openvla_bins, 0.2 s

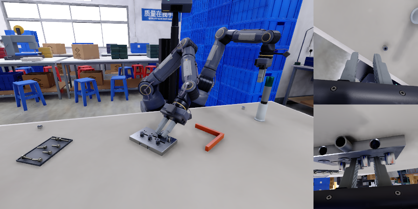R 18 112 639, -58 76 -29, 69 27 -67, 26. L 589 -140 916, -1 94 35, -73 24 -65, 25. Base. Camera 369, 0 -93 -36

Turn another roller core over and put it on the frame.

128 126 128 128 128 128 61 128 128 128 128 128 128 59 128 128 128
